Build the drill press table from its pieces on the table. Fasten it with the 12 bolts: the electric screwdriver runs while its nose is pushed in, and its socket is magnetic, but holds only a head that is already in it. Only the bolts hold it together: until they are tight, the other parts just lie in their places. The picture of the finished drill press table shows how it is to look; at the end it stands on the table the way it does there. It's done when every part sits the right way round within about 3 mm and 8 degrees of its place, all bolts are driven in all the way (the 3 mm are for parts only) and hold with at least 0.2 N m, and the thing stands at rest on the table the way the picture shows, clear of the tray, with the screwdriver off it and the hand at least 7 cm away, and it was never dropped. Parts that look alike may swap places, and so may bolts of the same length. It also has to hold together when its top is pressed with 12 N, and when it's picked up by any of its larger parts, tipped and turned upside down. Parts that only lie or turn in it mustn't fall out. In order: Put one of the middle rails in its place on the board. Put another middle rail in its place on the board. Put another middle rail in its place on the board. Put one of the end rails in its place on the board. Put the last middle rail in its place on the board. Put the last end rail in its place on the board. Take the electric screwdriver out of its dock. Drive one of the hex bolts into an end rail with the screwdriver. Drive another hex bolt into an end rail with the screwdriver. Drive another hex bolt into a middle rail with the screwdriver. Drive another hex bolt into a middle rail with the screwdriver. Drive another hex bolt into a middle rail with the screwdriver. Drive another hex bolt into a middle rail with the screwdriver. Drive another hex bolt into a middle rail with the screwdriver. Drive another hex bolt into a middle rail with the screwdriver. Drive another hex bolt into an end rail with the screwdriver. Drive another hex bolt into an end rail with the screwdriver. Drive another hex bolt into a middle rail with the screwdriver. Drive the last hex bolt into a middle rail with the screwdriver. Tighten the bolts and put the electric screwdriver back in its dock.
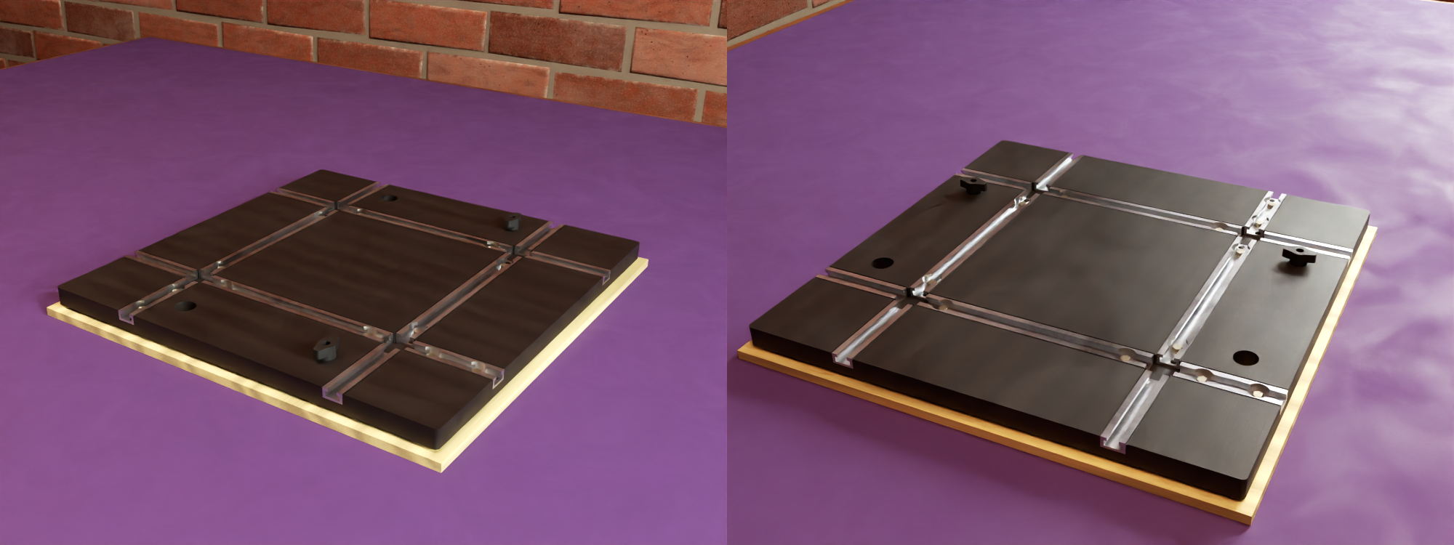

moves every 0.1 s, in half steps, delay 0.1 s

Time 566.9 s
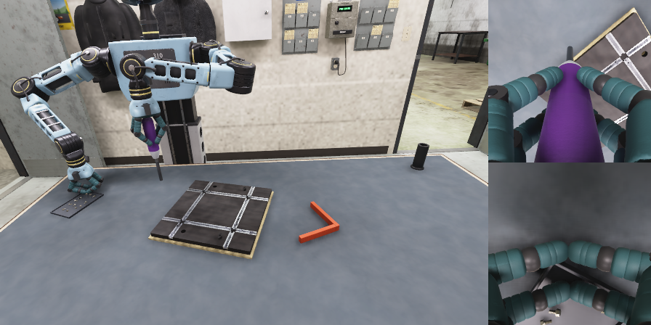C527 R340637467498600506598501519000t519491608i519507608m481507608r481493608e290543508 L424573441499600500585501553010t519513629i519487629m481489629r481512629e496531461

Ri500504501m500505501r500495501 Li505518491m505514493r505486493
Rm500504501 Li505518491m505514493r505486493
R502496502r500497501 Li505518491m505514493r505486493
R502494502 Li505518491m505514493r505486493
R504490503 Li505518491m505514493r505486493
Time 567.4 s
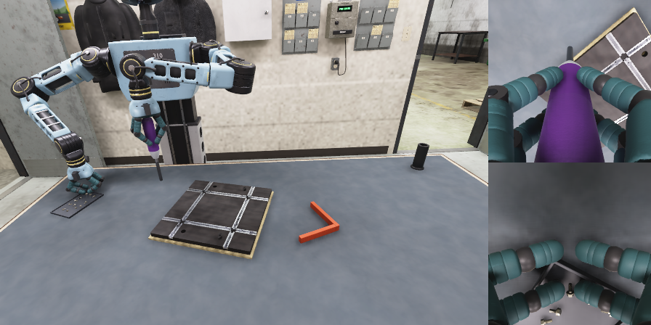C527 R339637467498600506598501519007t519488609i519512609m481511608r481488608e290543508 L424573441499600500585501553010t519513629i519487629m481489629r481512629e496531461

R504490503m500503502r500500501 Li505518491m505514493r505486493
R504492503m500501501r500501500 Li505518491m505514493r505486493
Rm500499500 Li505518491m505514493r505486493
Li505518491m505514493r505486493
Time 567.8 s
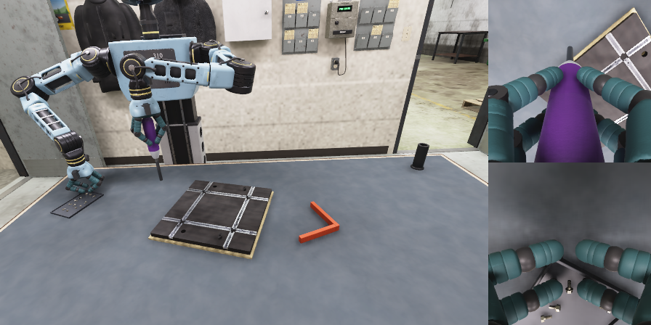C527 R340635467498600506598501519007t519488609i519512609m481514610r481487609e290542509 L424573441499600500585501553010t519513629i519487629m481489629r481512629e496531461

Rr500501500 Li505518491m505514493r505486493
Li505518491m505514493r505486493
Li505518491m505514493r505486493
Li505518491m505514493r505486493
Li505518491m505514493r505486493
Li505518491m505514493r505486493
Li505518491m505514493r505486493
Li505518491m505514493r505486493
Li505518491m505514493r505486493
Li505518491m505514493r505486493
Li505518491m505514493r505486493
Li505518491m505514493r505486493
Li505518491m505514493r505486493
Li505518491m505514493r505486493
Li505518491m505514493r505486493
Li505518491m505514493r505486493
Li505518491m505514493r505486493
Li505518491m505514493r505486493
Li505518491m505514493r505486493
Li505518491m505514493r505486493
Li505518491m505514493r505486493
Li505518491m505514493r505486493
Li505518491m505514493r505486493
Li505518491m505514493r505486493
Li505518491m505514493r505486493
Li505518491m505514493r505486493
Li505518491m505514493r505486493
Li505518491m505514493r505486493
Li505518491m505514493r505486493
Li505518491m505514493r505486493
Li505518491m505514493r505486493
Li505518491m505514493r505486493
Li505518491m505514493r505486493
Li505518491m505514493r505486493
Li505518491m505514493r505486493
Li505518491m505514493r505486493
R500500502500502500500t500501500i500499500m500498500r500501500 Li505518491m505514493r505486493
R500504500 Li505518491m505514493r505486493
R502506500500504500500m500499500 Li505518491m505514493r505486493
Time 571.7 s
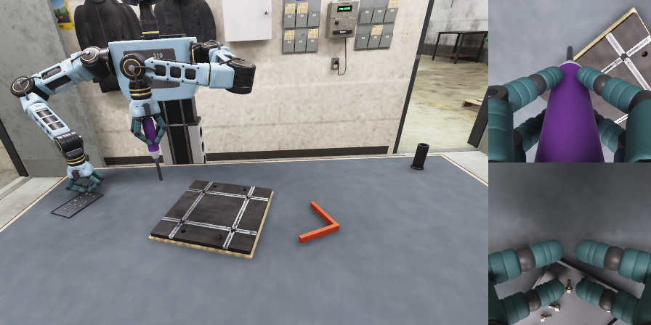C527 R340635467498600506598501519007t519488609i519512609m481512609r481488609e290542509 L424573441499600500585501553010t519513629i519487629m481489629r481512629e496531461

R504506501 Li505518491m505514493r505486493
R502504500 Li505518491m505514493r505486493
Li505518491m505514493r505486493
R500502502 Li505518491m505514493r505486493
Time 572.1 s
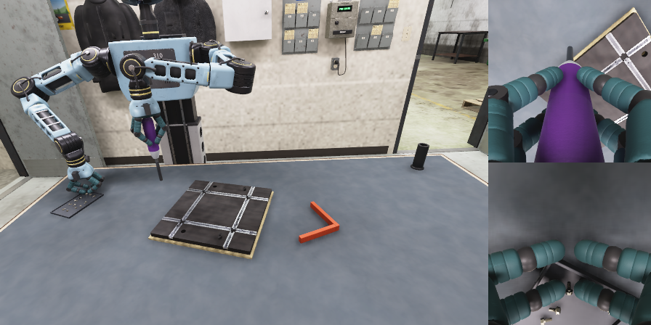C527 R340637467498600506599501517006t519489609i519511609m481511609r481489609e290543508 L424573441499600500585501553010t519513629i519487629m481489629r481512629e496531461

Rt500501499i500499499m500499499r500501499 Li505518491m505514493r505486493
Rt500503498i500496498m500496498r500504498 Li505518491m505514493r505486493
Rr500503498 Li505518491m506514493r505486493
Li505518491m506514493r505486493
Rt500501500i500498499m500498499r500502499 Li505518491m506514493r505486493
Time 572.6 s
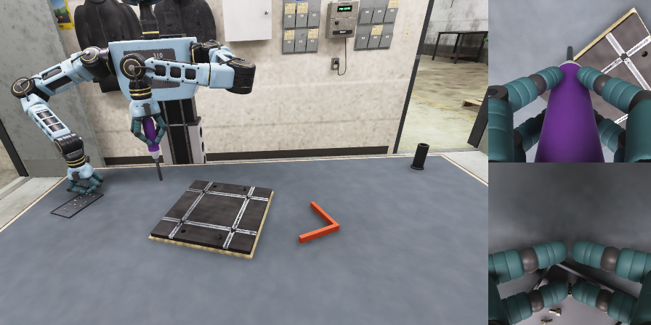C527 R340637467498600506599501517001t519491608i519509608m481508608r481491608e290543508 L424573441499600500585501553010t519513629i519487629m481489629r481512629e496531461

Rt500501500 Li505518491m506514493r505486493
Rr500502500 Li505518491m506514493r505486493
Rt500501500i500499500m500499500 Li505518491m506514493r506486493
Ri500498500m500498500 Li505518491m506514493r506486493
Rt500501500 Li505518491m506514493r506486493
Rr500502499 Li505518491m506514493r506486493
Rm500498499 Li505518491m506514493r506486493
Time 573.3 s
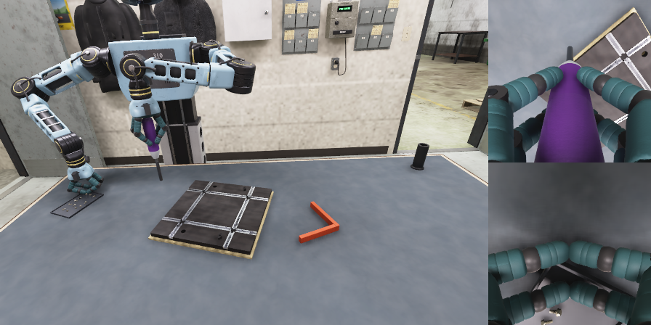C527 R340637467498600506599501517000t519493608i519507608m481507608r481493607e290543508 L424573441499600500585501553010t519513629i519487629m481489629r481512629e496531461

Rt500502499i500498499 Li505518491m506514493r506486493
Li505518491m506514493r506486493
Li505518491m506514493r506486493
Rt500501500r500502500 Li505518491m506514493r506486493
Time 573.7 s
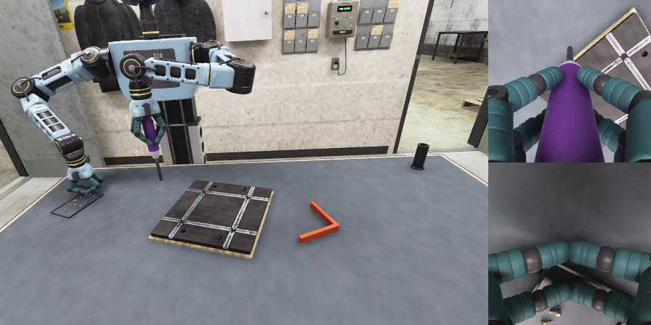C527 R340637467498600506599501517000t519493608i519506608m481506607r481494607e290543508 L424573441499600500585501553010t519513629i519487629m481489629r481512629e496531461

Li505518491m506514493r506486493
Li505518491m506514493r506486493
Rt500502500m500498500 Li505518491m506514493r506486493
Rt500502499 Li505518491m506514493r506486493
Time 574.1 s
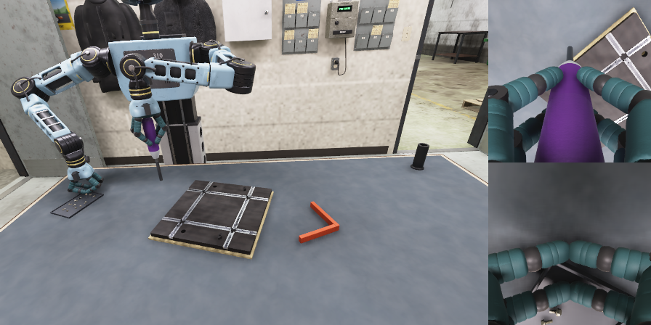C527 R340637467498600506599501517000t519493608i519506608m481505607r481495607e290543508 L424573441499600500585501553010t519513629i519487629m481489629r481512629e496531461

Ri500497499m500498499 Li506518491m506514493r506486493
R502498502 Li506518491m506514493r506486493
Li506518491m506514493r506486493
Li506518491m506514493r506486493
Li506518491m506514493r506486493
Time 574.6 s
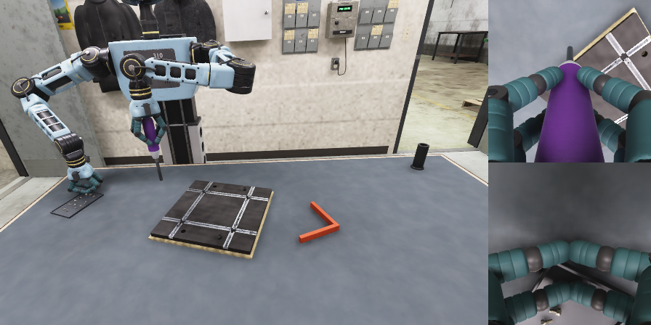C527 R340637467498600506599501517000t519494608i519506608m481505608r481495608e290543508 L424573441499600500585501553010t519513629i519487629m481489629r481512629e496531461

Li506518491m506514493r506486493
Li506518491m506514493r506486493
Li506518491m506514493r506486493
Li506518491m506514493r506486493
Li506518491m506514493r506486493
Li506518491m506514493r506486493
Li506518491m506514493r506486493
Li506518491m506514493r506486493
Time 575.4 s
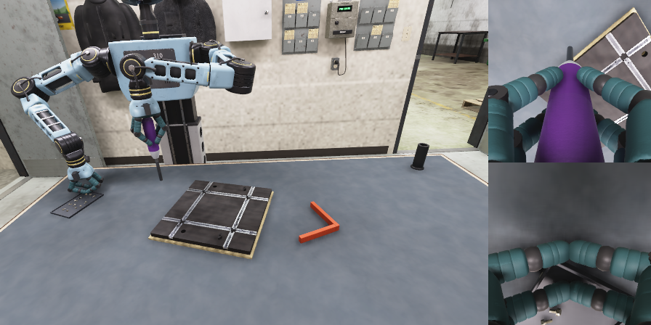C527 R340637467498600506599501517000t519494608i519506608m481505608r481495608e290543508 L424573441499600500585501553010t519513629i519487629m481489629r481512629e496531461

Li506518491m506514493r506486493
Ri500497497m500498498r500502498 Lt498488495i506518491m506514493r506486493
Rt500504497i500493495m500494496r500506496 Li506518491m506514493r506486493
Rt500507495i500490492m500491493r500509493 Lt499489495i506518491m506514493r506486493
Li506518492m506515493r506486494
Li506518492m506515493r506486494
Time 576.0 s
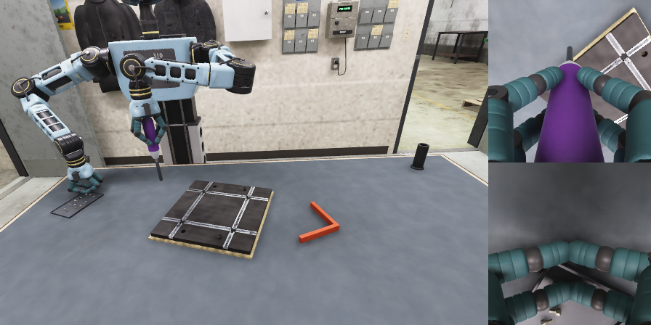C527 R340637467498600506599501517000t519494608i519505608m481505608r481495608e290543508 L424573441499600500585501553010t518513629i519487629m481489630r481511629e496531461

Li506518491m506515493r506486494
Li506518491m506514493r506486494
Li506518491m506514493r506486494
Li506518491m506515493r506486493
Li506518491m506515493r506486493
Li506518491m506514493r506486493
R502496502 Li506518491m506514493r506486494
R502492502 Li506518491m506515493r506486494
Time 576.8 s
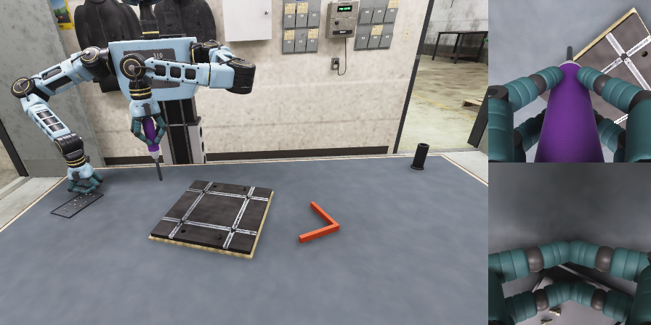C527 R340637467498600506599501517000t519495608i519505608m481505608r481495608e290543508 L424573441499600500585501553010t518513629i519487629m481489629r481511629e496531461

R502486502 Li506518491m506515493r506486494
R502480502 Li506518491m506514493r506486493
R502474502 Li506518491m506514493r506486493
R502470500 Li506518491m506514493r506486493
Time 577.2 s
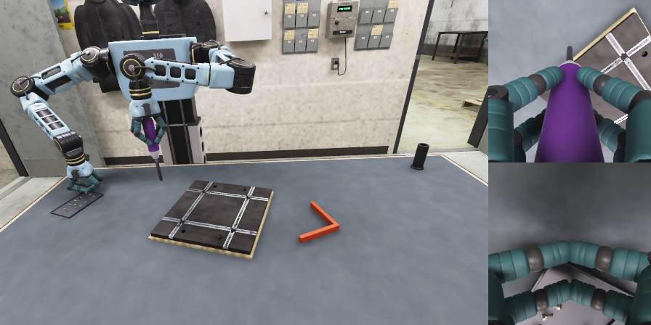C527 R340635467498600506599501517000t519495608i519505608m481505608r481495608e290542509 L424573441499600500585501553010t518513629i519487629m481489629r481511629e496531461

R502470500 Li506518491m506514493r506486494
R502472500 Li506518491m506514493r506486494
Li506518491m506514493r506486493
R502490502 Li506518491m506514493r506486493
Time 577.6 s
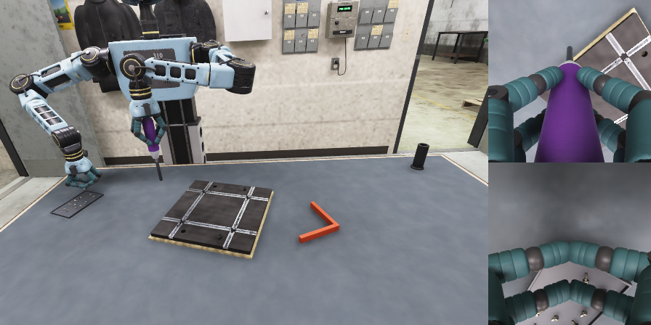C527 R340630467498600506599501517000t519495608i519505608m481505608r481495608e289540510 L424573441499600500585501553010t518513629i519487629m481489629r481511629e496531461

Li506518491m506514493r506486493
Li506518491m506514493r506486493
Li506518491m506514493r506486493
Li506518491m506514493r506486493
Li506518491m506514493r506486494
Li506518491m506514493r506486494
Li506518491m506514493r506486493
Li506518491m506514493r506486493
Li506518491m506514493r506486493
Li506518491m506514493r506486493
Li506518491m506514493r506486493
Li506518491m506514493r506486493
R502498502500496500500 L502498502500496502500i506518491m506514493r506486493
R502498500500494500500 L500498502501492506500i506518491m506514493r506486493
R502498498500488500500 L499500504502482511500i506518491m506514493r506486493
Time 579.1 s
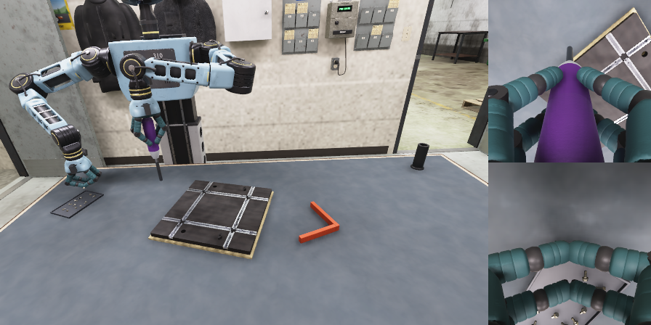C527 R340629467498600506598501517000t519495608i519505608m481505608r481495608e289540510 L424573441499600500585501553010t518513629i519487629m481489629r481511629e496531461

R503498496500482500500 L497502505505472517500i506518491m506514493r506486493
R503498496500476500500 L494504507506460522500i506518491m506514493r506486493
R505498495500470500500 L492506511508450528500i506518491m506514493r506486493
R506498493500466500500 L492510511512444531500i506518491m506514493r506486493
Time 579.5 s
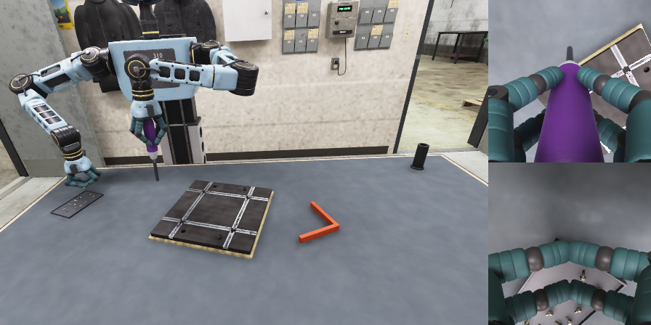C527 R340629466497600506596501526000t519495608i519505608m481505608r481495608e289540509 L422574441491600501576506565010t518513629i519487629m481489629r481511629e499534463

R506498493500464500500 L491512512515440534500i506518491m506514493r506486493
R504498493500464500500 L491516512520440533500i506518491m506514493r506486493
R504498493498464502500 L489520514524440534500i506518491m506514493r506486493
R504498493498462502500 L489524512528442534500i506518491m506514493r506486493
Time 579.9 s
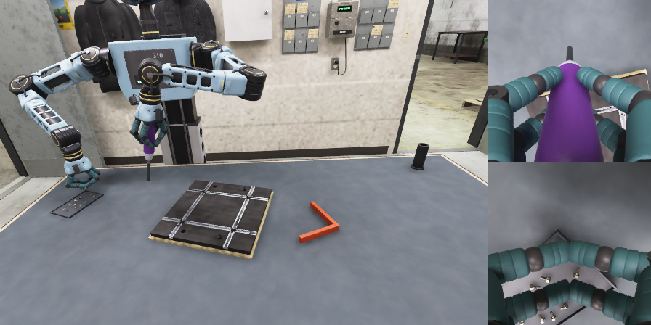C527 R341629465497600506589501545000t519495608i519505608m481505608r481495608e290541508 L420576443473596503549511587010t518513629i519487629m481489629r481511629e505539468

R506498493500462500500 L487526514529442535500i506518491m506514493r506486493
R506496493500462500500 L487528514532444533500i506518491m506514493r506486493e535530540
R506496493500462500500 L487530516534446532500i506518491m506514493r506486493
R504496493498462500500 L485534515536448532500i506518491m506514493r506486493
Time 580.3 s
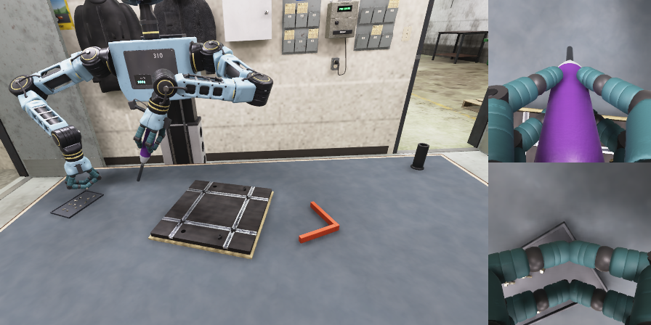C527 R341629464495600505577501563000t519495608i519505608m481505608r481495608e290541507 L417580444454588506516502599010t518513629i519487629m481489629r481511629e511545474

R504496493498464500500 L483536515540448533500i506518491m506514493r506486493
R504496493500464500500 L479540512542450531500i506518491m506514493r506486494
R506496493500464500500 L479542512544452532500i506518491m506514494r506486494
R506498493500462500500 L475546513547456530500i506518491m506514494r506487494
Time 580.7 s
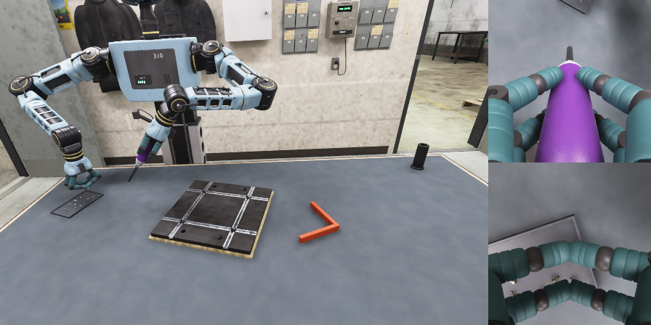C527 R342628462495600503562501578000t519495608i519505608m481505608r481495608e291541506 L413586446437577508487480597010t518513629i519487629m481489629r481511629e515550481

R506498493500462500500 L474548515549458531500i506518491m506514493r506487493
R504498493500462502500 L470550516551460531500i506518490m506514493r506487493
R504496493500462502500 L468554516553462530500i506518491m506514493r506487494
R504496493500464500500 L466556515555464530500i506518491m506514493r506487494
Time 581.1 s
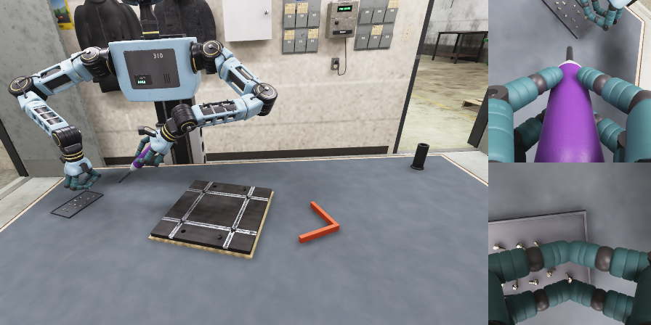C527 R342628461494600502544501590000t519495608i519505608m481505608r481495608e291542504 L408594448422562510471451582010t518513629i519487629m481489629r481511629e515557486

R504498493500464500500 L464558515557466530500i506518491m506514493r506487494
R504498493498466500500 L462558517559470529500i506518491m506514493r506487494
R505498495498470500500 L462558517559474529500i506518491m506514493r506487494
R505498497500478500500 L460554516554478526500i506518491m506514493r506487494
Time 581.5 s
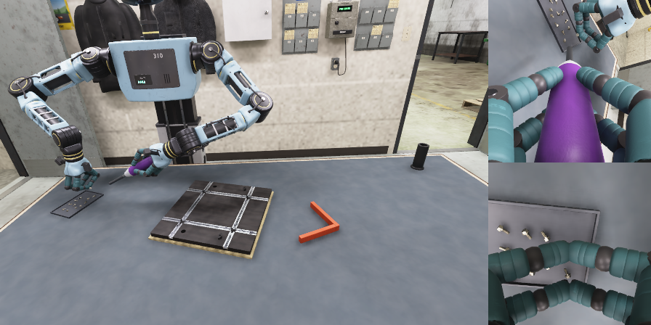C527 R342628460494600501524501597000t519495608i519505608m481505608r481495608e292542503 L402603450411545511468423555010t518513629i519487629m481489629r481511629e511566492

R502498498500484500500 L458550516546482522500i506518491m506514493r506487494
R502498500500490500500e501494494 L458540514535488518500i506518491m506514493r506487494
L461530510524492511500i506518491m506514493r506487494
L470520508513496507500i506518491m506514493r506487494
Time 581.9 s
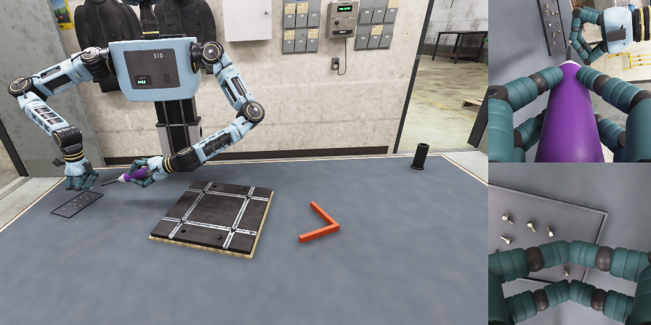C527 R343628459494600500513501599000t519495608i519505608m481505608r481495608e292542503 L395611452405529512475407527010t519513629i519487629m481489629r481511629e503575496

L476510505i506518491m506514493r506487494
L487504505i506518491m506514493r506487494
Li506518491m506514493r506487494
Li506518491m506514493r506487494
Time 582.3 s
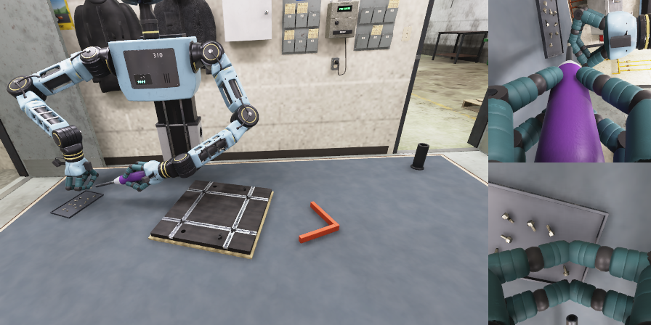C527 R343628459494600500512501599000t519495608i519505608m481505608r481495608e292541503 L391614452404525512477405521010t519513629i519487629m481489629r481511629e498577496

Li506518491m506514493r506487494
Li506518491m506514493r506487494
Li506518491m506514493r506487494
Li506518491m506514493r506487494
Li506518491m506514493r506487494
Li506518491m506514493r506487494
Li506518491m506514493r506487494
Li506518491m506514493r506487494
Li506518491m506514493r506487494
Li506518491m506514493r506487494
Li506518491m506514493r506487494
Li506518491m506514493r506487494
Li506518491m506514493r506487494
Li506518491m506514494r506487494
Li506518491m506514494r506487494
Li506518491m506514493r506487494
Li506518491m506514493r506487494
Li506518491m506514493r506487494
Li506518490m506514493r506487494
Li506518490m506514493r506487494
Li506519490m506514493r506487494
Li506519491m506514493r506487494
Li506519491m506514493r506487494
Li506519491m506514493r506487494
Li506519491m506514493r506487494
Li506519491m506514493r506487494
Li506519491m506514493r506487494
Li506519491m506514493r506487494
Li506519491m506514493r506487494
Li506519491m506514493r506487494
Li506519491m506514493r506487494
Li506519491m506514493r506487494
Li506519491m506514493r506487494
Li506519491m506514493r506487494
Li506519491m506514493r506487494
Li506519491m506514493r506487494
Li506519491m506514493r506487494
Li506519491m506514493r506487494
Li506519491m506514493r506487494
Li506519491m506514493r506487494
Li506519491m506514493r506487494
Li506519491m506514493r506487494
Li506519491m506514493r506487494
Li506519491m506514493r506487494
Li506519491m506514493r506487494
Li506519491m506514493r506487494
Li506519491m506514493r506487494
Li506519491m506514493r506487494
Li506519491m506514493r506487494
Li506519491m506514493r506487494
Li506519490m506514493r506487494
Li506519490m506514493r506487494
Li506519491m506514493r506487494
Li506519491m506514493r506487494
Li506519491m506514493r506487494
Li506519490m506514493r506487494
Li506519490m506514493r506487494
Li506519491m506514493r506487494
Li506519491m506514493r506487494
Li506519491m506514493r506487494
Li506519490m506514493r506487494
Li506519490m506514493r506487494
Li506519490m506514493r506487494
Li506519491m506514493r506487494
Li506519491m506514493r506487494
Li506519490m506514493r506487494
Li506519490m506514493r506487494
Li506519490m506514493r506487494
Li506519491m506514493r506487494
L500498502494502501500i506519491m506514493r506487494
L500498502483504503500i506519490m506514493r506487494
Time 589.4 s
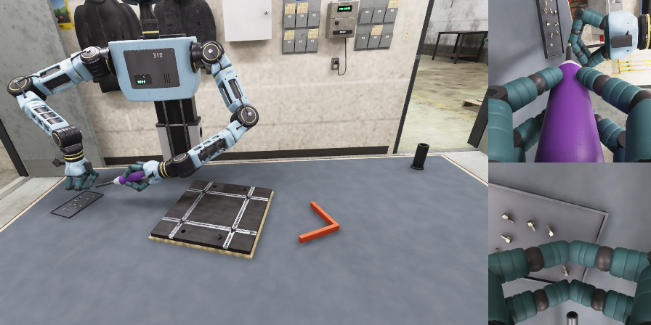C527 R343628459494600500512501599000t519495608i519505608m481505608r481495608e292541503 L390614453404526512477405521010t519513629i519487629m481489629r481511629e498577496

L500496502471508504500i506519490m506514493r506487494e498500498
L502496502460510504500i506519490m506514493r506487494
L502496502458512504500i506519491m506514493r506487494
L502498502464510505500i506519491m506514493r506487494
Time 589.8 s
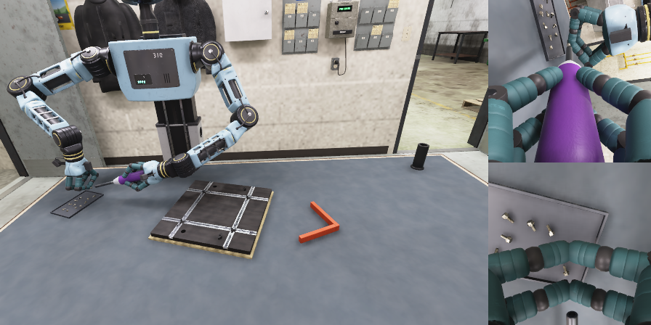C527 R343628459494600500512501599000t519495608i519505608m481505608r481495608e292541503 L390614453404526511480409535010t519513629i519487629m481489629r481511629e498577496

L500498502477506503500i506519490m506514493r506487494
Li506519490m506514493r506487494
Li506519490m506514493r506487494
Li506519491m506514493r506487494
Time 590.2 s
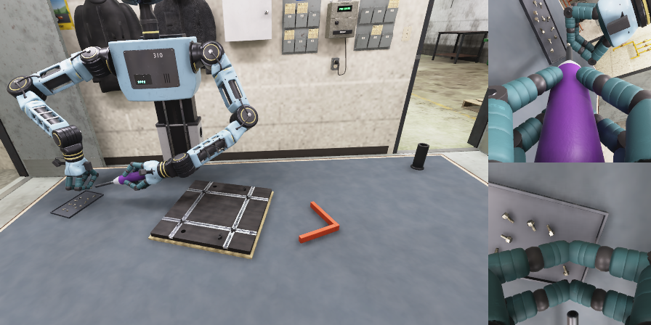C527 R343628459494600500512501599000t519495608i519505608m481505608r481495608e292541503 L390614453404526512483415550010t519513629i519487629m481489629r481511629e497578497

Li506519491m506514493r506487494
Li506519490m506514493r506487494
Li506519490m506514493r506487494
Li506519490m506514493r506487494
Li506519491m506514493r506487494
Li506519491m506514493r506487494
Li506519490m506514493r506487494
Li506519490m506514493r506487494
Li506519491m506514494r506487494
Li506519491m506514494r506487494
Li506519490m506514493r506487494
Li506519491m506514493r506487494
Li506519491m506514493r506487494
Li506519490m506514493r506487494
Li506519490m506514493r506487494
Li506519490m506514493r506487494
Li506519491m506514494r506487494
Li506519491m506514494r506487494
Li506519490m506514493r506487494
Li506519490m506514493r506487494
Li506519491m506514493r506487494
Li506519491m506514493r506487494
Li506519490m506514493r506487494
Li506519490m506514493r506487494
Li506519490m506514493r506487494
Li506519491m506514494r506487494
Li506519491m506514494r506487494
Li506519490m506514493r506487494
Li506519490m506514493r506487494
Li506519490m506514493r506487494
Li506519491m506514493r506487494
Li506519491m506514493r506487494
Li506519490m506514493r506487494
Li506519490m506514493r506487494
Li506519490m506514493r506487494
Li506519491m506514494r506487494
Li506519491m506514494r506487494
Li506519490m506514493r506487494
Li506519490m506514493r506487494
Li506519490m506514493r506487494
Li506519491m506514493r506487494
Li506519491m506514494r506487494
Li506519490m506514493r506487494
Li506519490m506514493r506487494
Li506519490m506514493r506487494
Li506519491m506514494r506487494
Li506519491m506514494r506487494
Li506519490m506514493r506487494
Li506519490m506514493r506487494
Li506519490m506514493r506487494
Li506519490m506514493r506487494
Li506519491m506514494r506487494
Li506519491m506514494r506487494
Li506519490m506514493r506487494
Li506519490m506514493r506487494
Li506519490m506514493r506487494
Li506519490m506514493r506487494
Li506519490m506514493r506487494
Li506519491m506514494r506487494
Li506519491m506514494r506487494
Li506519490m506514493r506487494
Li506519490m506514493r506487494
Li506519490m506514493r506487494
Li506519490m506514493r506487494
Li506519490m506514493r506487494
Li506519491m506514494r506487494
Li506519491m506514494r506487494
Li506519490m506514493r506487494
Li506519490m506514493r506487494
Li506519490m506514493r506487494
Li506519490m506514493r506487494
Li506519490m506514493r506487494
Li506519490m506514493r506487494
Li506519491m506514494r506487494
R508498502 Li506519491m506514494r506487494
R512496502 Li506519490m506514493r506487494
R518494502 Li506519490m506514493r506487494
R518492502 Li506519490m506514493r506487494
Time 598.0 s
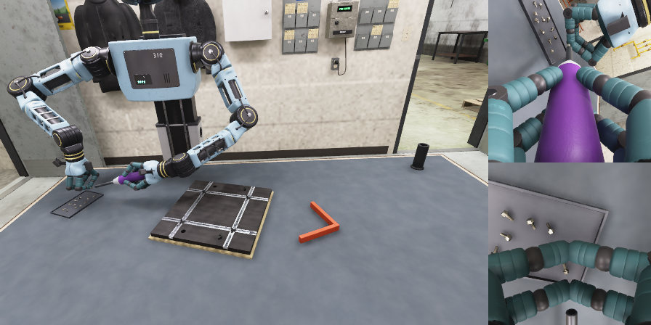C527 R344628459494600500512501599000t519495608i519505608m481505608r481495608e292541502 L390614453404526511483415550010t519513629i519487629m481489629r481511629e497578497

R516492503 Li506519490m506514493r506487494
R512494502 Li506519490m506514493r506487494
Li506519490m506514493r506487494
R506498501 Li506519491m506514494r506487494
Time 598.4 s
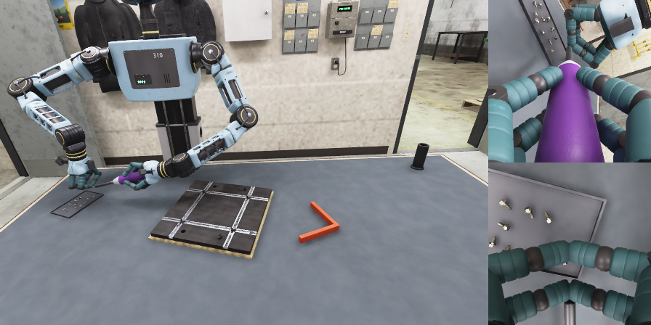C527 R346627459494600500512501599000t519495608i519505608m481505608r481495608e293542501 L390614453404526511483415550010t519513629i519487629m481489629r481511629e497578497

R506498501 Li506519491m506514494r506487494
Li506519490m506514493r506487494
R506498501 Li506519490m506514493r506487494
Li506519490m506514493r506487494
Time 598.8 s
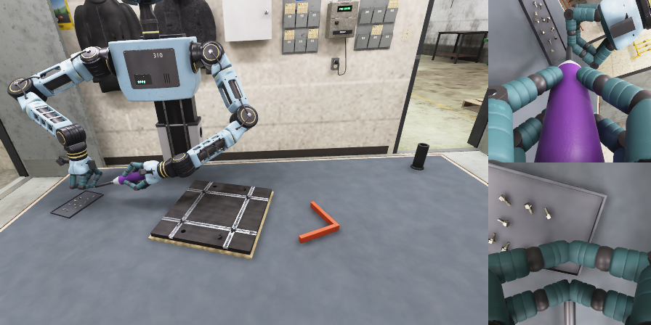C527 R347627459494600500512501599000t519495608i519505608m481505608r481495608e293542501 L390614453404526511483415550010t519513629i519487629m481489629r481511629e497578497

Li506519490m506514493r506487494
R502498502 Li506519490m506514493r506487494
R502498502 Li506519490m506514493r506487494
Li506519491m506514494r506487494
Li506519491m506514494r506487494
Li506519490m506514493r506487494
Li506519490m506514493r506487494
Li506519490m506514493r506487494
Li506519490m506514493r506487494
Li506519490m506514493r506487494
Li506519490m506514493r506487494
Li506519491m506514494r506487494
Li506519491m506514494r506487494
Li506519490m506514493r506487494
Li506519490m506514493r506487494
Li506519490m506514493r506487494
Li506519490m506514493r506487494
Li506519490m506514493r506487494
Li506519490m506514493r506487494
Li506519490m506514493r506487494
Li506519491m506514494r506487494
Li506519491m506514494r506487494
Li506519490m506514493r506487494
Li506519490m506514493r506487494
Li506519490m506514493r506487494
Li506519490m506514493r506487494
Li506519490m506514493r506487494
Li506519490m506514493r506487494
Li506519490m506514493r506487494
Li506519491m506514494r506487494
Ri500491493 Li506519491m506514494r506487494
Rt500504497i500493495m500493495r500507495 Li506519490m506514493r506487494
R504498501t500503498i500495496m500495496r500505496 Li506519490m506514493r506487494
Rt500502498i500496497m500496497r500504497 Li506519490m506514493r506487494
